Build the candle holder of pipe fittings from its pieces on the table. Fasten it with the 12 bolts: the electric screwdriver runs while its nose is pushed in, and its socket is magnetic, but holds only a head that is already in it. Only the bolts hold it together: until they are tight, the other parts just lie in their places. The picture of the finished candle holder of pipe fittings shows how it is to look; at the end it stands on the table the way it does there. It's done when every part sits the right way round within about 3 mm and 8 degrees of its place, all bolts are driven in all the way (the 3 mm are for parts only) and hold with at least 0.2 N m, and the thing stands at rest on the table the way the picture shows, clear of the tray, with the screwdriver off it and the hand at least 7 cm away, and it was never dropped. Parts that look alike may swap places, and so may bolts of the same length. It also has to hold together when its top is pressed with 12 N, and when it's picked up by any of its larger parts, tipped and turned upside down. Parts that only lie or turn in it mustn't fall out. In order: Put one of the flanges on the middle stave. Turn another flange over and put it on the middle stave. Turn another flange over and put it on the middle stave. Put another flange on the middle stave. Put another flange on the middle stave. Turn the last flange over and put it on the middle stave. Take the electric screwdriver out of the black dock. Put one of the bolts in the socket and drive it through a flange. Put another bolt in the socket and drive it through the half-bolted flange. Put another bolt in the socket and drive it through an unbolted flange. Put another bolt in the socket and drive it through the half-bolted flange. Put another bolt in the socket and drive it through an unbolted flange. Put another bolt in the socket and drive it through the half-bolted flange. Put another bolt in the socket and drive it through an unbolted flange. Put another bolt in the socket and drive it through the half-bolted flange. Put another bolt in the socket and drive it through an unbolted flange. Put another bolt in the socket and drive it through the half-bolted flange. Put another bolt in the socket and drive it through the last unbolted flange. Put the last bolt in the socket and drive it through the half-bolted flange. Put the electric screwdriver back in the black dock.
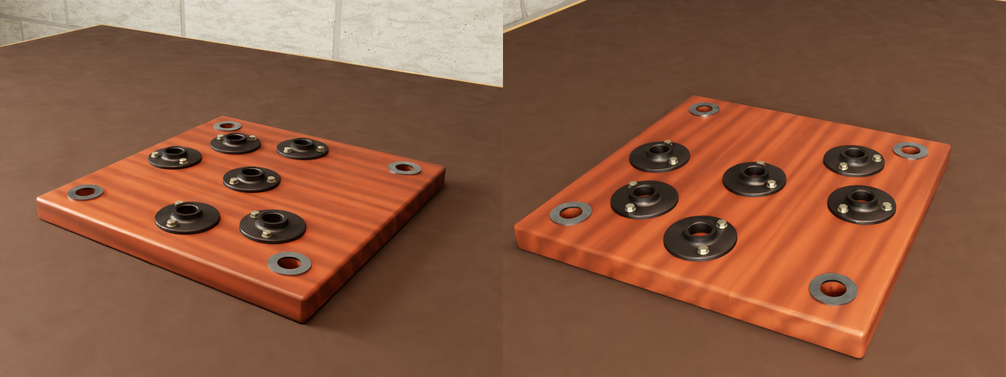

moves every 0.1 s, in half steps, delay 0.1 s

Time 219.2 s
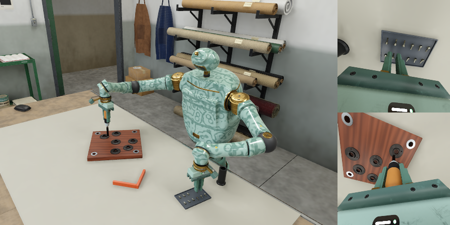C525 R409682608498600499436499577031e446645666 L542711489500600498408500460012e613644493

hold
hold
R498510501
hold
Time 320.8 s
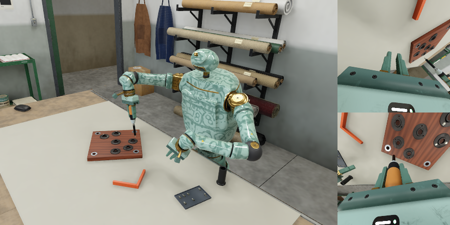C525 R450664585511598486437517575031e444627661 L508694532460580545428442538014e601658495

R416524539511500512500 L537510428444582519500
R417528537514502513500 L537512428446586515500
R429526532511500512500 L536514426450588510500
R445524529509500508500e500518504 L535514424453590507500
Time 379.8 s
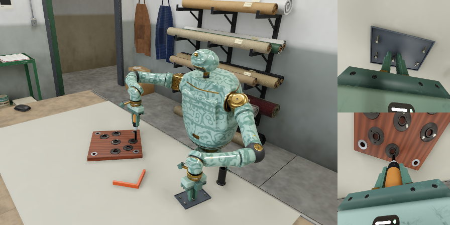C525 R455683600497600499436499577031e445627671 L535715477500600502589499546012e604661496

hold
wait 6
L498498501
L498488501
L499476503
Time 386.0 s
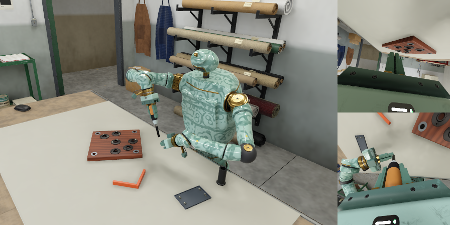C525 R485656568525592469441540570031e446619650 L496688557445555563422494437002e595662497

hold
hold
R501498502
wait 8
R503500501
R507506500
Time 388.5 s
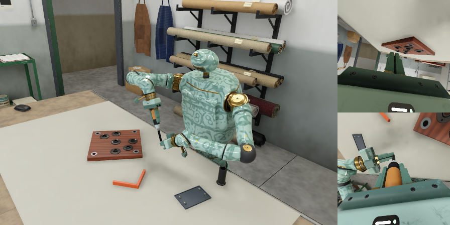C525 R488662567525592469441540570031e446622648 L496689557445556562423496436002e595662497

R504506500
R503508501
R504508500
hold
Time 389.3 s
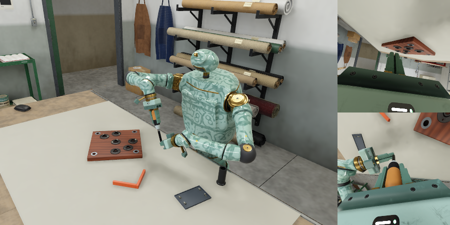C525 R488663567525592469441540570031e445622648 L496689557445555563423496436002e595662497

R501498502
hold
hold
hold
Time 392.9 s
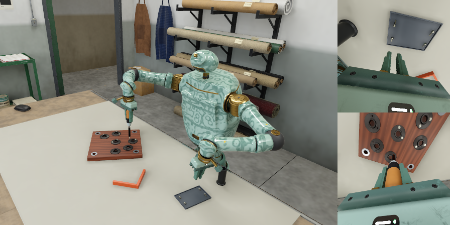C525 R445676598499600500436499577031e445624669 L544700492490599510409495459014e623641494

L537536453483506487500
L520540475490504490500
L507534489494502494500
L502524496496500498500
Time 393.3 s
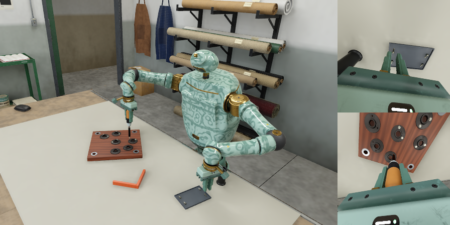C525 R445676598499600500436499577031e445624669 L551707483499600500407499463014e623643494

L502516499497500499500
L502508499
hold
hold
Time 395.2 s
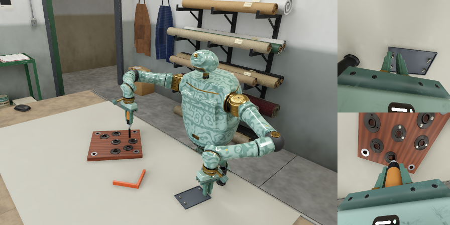C525 R445678598498600500436499577031e445625669 L552710483500600498407499463014e623644494

R501506502
R501506502
R501498502
hold
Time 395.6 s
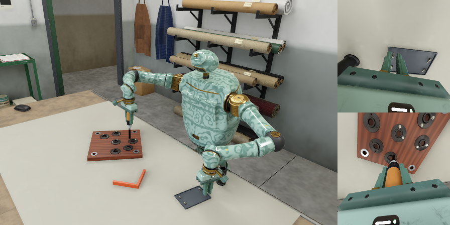C525 R446679598498600499436499577031e445626669 L552710483500600498407499463014e623644494

R500498500
hold
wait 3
R500498500
R497498499
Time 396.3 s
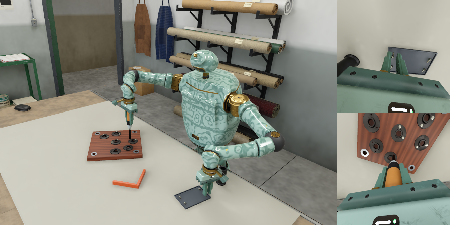C525 R445679598499600500436499577031e444626669 L552710483500600498407499463014e623644494

R499500498
R504500500
R507500500
R506498503
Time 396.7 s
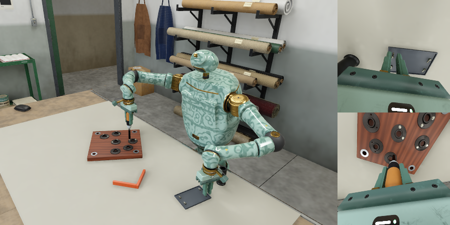C525 R445679598498600500436499577031e444626669 L552710483500600498407499463014e623644494

R504500502
R499500503
R497500502
R495500503
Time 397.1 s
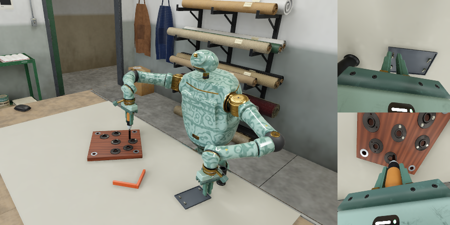C525 R446680598498600499436499577031e444626669 L552710483500600498407499463014e623644494

R499500503
R504500500
hold
hold
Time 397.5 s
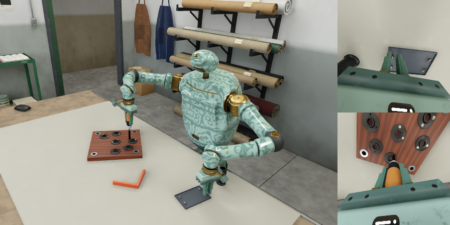C525 R445681598498600499436499577031e444626669 L552710483500600498407499463014e623644494

hold
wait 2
R503502501
R503506501
R501508502
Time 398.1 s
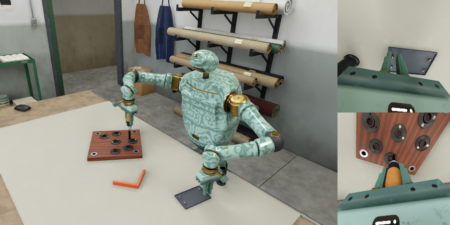C525 R445681598498600500436499577031e444627669 L552710483500600498407499463014e623644494

R501510502
R501508502
hold
R503508501
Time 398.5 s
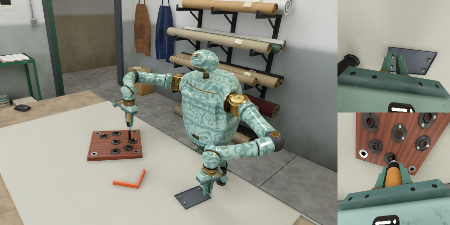C525 R445682598498600499436499577031e444627669 L552710483500600498407499463014e623644494

hold
hold
hold
hold
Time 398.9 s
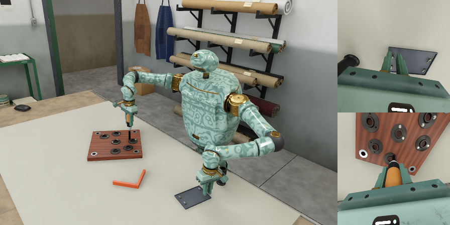C525 R445682598498600500436499577031e444627669 L552710483500600498407499463014e623644494

hold
R501506502e501494502
R501508502
hold
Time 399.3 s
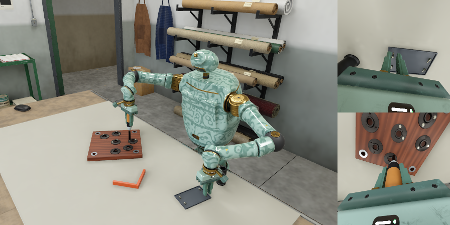C525 R445682598498600499436499577031e445626669 L552710483500600498407499463014e623644494

hold
R501508502
hold
R503508501
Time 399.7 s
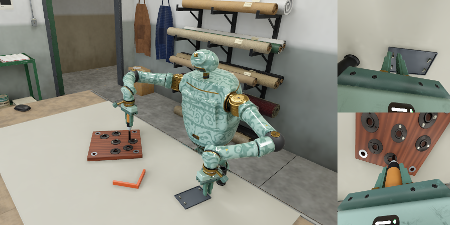C525 R445682598498600499436499577031e445626669 L552710483500600498407499463014e623644494

hold
R501510502
hold
hold
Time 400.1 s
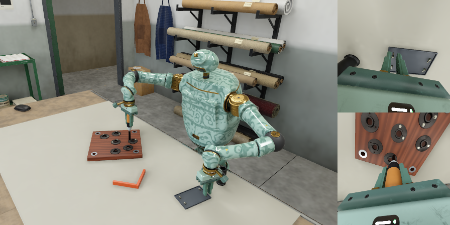C525 R445683598498600499436499577031e444626669 L552710483500600498407499463014e623644494

hold
hold
R503508501
R503510501
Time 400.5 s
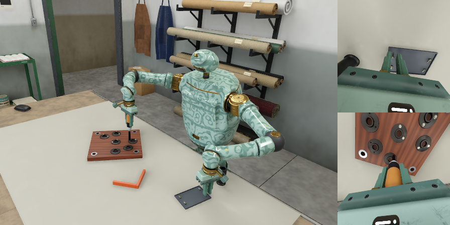C525 R445683598498600499436499577031e444626669 L552710483500600498407499463014e623644494

hold
hold
hold
hold
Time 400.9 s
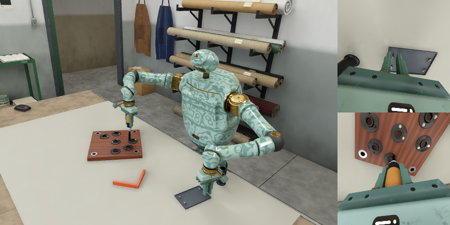C525 R445683598498600500436499577031e444626669 L552710483500600498407499463014e623644494

R501510502
hold
hold
hold
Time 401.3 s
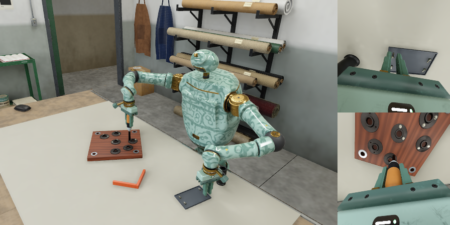C525 R445683598498600500436499576031e444627669 L552710483500600498407499463014e623644494

L499502505
L498504508
L498504508
L497504506
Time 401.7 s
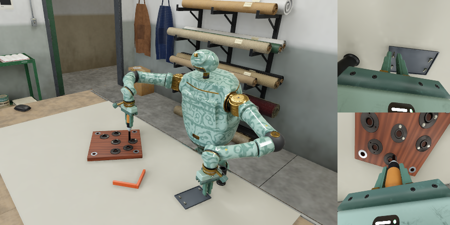C525 R445683598498600499436499577031e444627669 L551711484500600498407499463014e622644494

L497504506
L496504509
L496502509
L497504506
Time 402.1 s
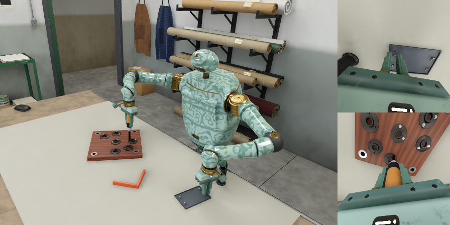C525 R445683598498600499436499577031e444627669 L551712486500600498407499463014e622644494

L498506501
L499506498
L500508500
L498508501
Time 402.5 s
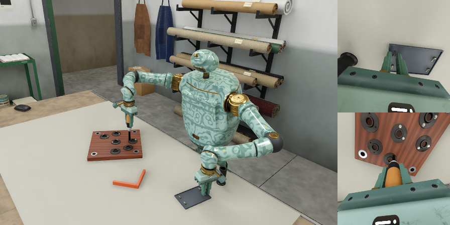C525 R445683598498600499436499577031e444627669 L550714486500600498407499463014e621645494

L500508500
L500506500
L500500500
hold
hold
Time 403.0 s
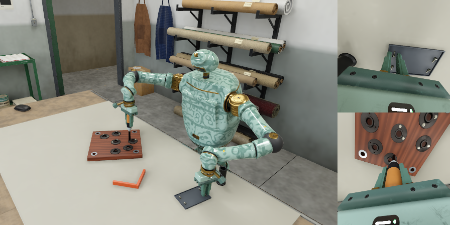C525 R445683598498600499436499577031e444627669 L550714486500600498407499463014e621645494

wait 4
L500500500500500500492
hold
L500500500
hold
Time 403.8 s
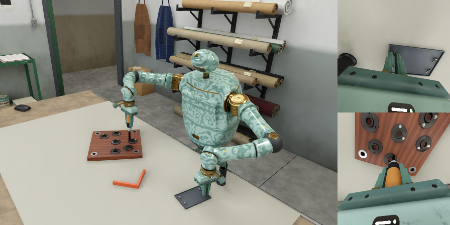C525 R445683598498600499436499577031e444627669 L550714486500600498407499463008e621645494

L500500500500500500497
hold
L500500500500500500497
L500500500500500500497
L497494499500500500497
L493486500500500500497
L488486500500500500497
L488498500500500500497
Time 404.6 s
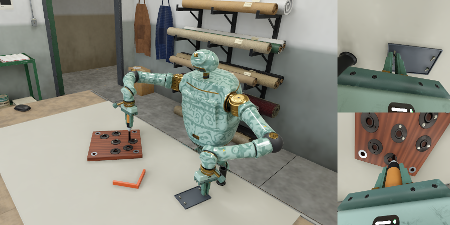C525 R445683598498600499436499577031e444627669 L549712486500600498407499463008e620645494

L493508500500500500497
L497512499500500500497
L499508498500500500515
L502502499500500500506
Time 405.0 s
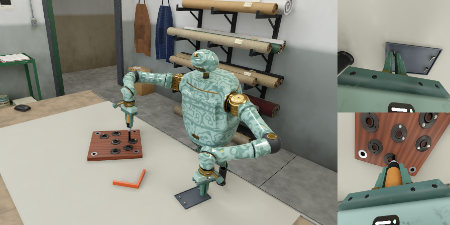C525 R445683598498600499436499577031e444627669 L548714486500600499407500463008e619646494

hold
L500500500
hold
hold
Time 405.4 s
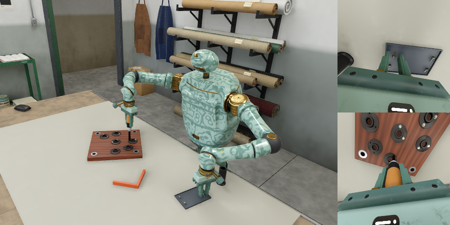C525 R445683598498600499436499577031e444627669 L548714485500600499407500463020e619646494

hold
hold
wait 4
L500492500
L501480497
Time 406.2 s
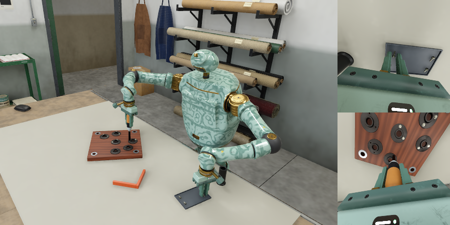C525 R445683598498600499436499577031e444627669 L548714485500600499407500463014e619646494

L502478492
L505486488
L505496485
L504500491
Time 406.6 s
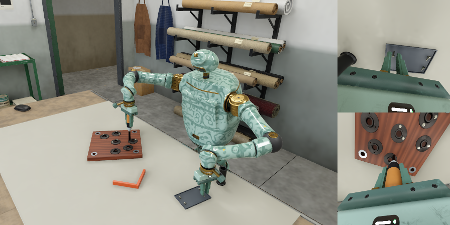C525 R445683598498600499436499577031e444627669 L549711483500600498407499463014e620644494

L502500496
hold
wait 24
L500502500
L500506500500504500500
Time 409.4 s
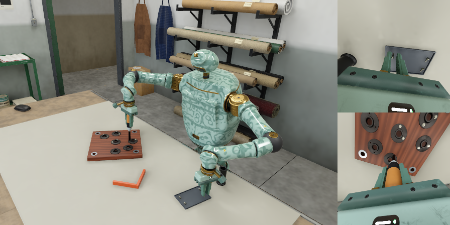C525 R445683598498600499436499577031e444627669 L549711482500600499407500463014e620644494

L500508500
L500508500498504501500
L498508501
L498506501
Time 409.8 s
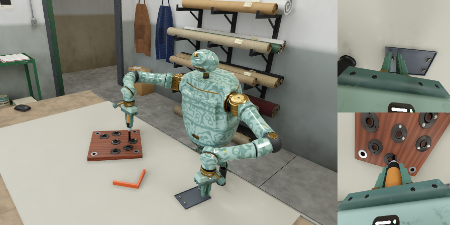C525 R445683598498600499436499577031e444627669 L550713482500600498406499466014e620645494

L501506502
L501508502
L501508502
L502508499
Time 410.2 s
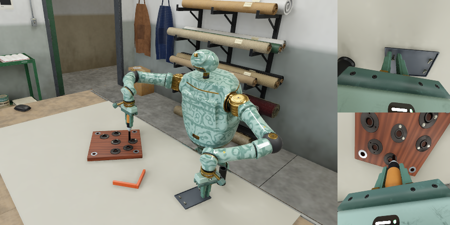C525 R445683598498600499436499577031e444627669 L550714483500600498406499466014e620646494

L502508499
L500508500
L500500500
R503510501
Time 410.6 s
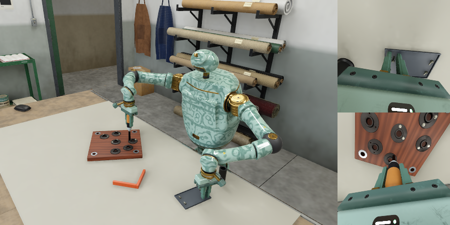C525 R445683598497600499436499577031e444627669 L550715482500600498406499466014e620646494

hold
hold
hold
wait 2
L498500501500500500486
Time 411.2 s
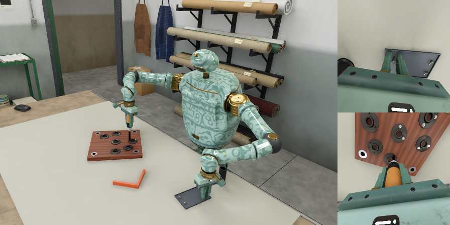C525 R445683598497600499436499577031e444627669 L550715482500600498406499466014e620646494

hold
hold
hold
hold
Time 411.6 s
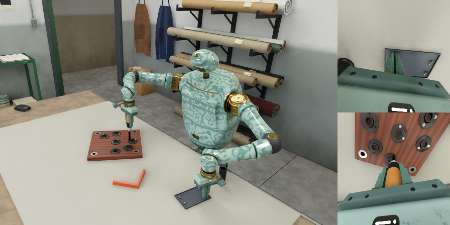C525 R445683598497600500436499577031e444627669 L550715482500600498406499466001e620646494

hold
hold
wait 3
L500492500
L500480500
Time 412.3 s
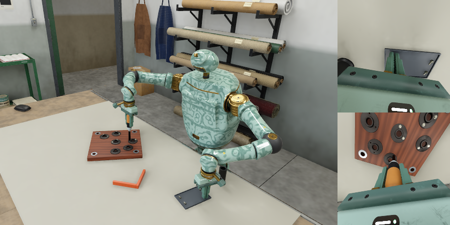C525 R445683598497600500436499577031e444627669 L550715482500600498406499466002e620646494

L498472501
L500474500
L500480500
hold
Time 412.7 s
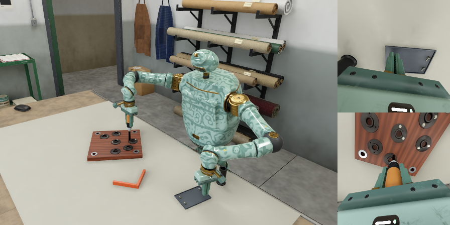C525 R445683598497600499436499577031e444627669 L550710482499600498406499466002e621644494

L500498500
hold
hold
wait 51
R503498501 L498486501
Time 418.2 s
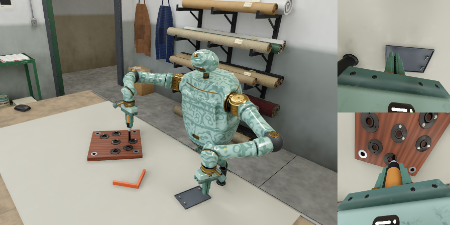C525 R445683598497600500436499577031e444627669 L550709482500600498406499466002e621644494

R504480500 L497466502
R503462501 L485458522506498503500
R503442501 L467464551515496510500
R516440488496500498500 L452474572519492517500
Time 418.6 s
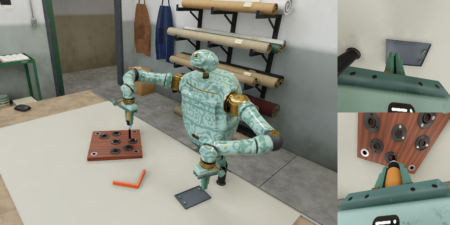C525 R446677598498600500436499577031e445624669 L547702486497600501406498465002e621642494

R538444471492500493500 L443484584525490520500
R559450459486500487500 L438486589528490521500
R570454450482500485500 L437484590528490521500
R575456445481500483500 L438482589528490521500
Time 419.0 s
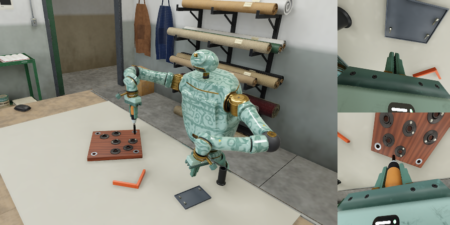C525 R457665589506599490436512576031e445618665 L532698507481596521411492456002e616644493

R577456441481500483500 L441486585528490521500
R580454442481500483500 L440486584530490520500
R582452446481500483500 L440486584530490520500
R573464451482500485500 L438486585530490520500
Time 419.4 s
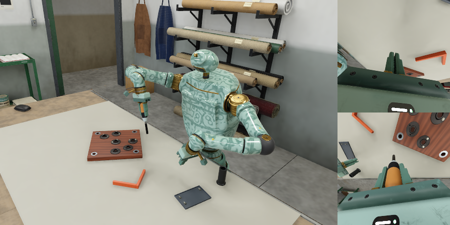C525 R475655576519595476439530573031e446615657 L519694525466585539416490447002e610649493

R561482458486500487500 L436484588530492520500
R540500470491500492500 L436482588532492519500
R522514482494500497500 L436482586531492517500
R511516491496500498500 L443482577528492516500
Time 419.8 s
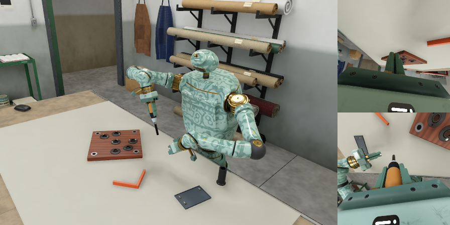C525 R484655569524592470441539571031e446616651 L505691544453570554420493440002e601656494

R505512497 L453484567524494514500
R503506498 L466488550518496511500
L478492534514496508500
R500498500 L487494521
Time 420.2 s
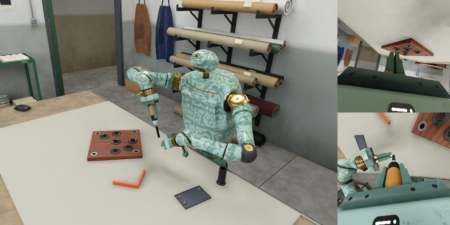C525 R485657568525592469441540570031e446617651 L497688556446557562423496437002e595662497

L492496514505500504500
L495498507504500502500
hold
hold
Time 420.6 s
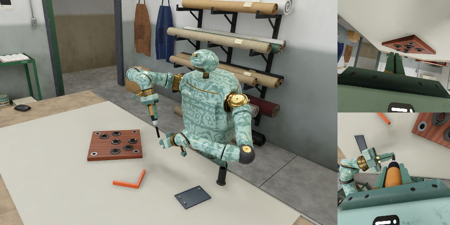C525 R485657568525592469441540570031e446617651 L495688557445554563423496436002e594664498

R501498502
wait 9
R503500501
R505504501
R508508502
R510508501
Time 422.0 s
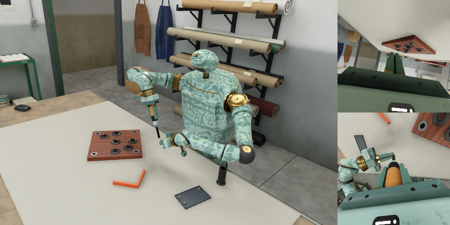C525 R486658568525592469441540570031e446618651 L495688557445555563423496436002e594664498

R509508499
R506506499
R503506498
R503504498
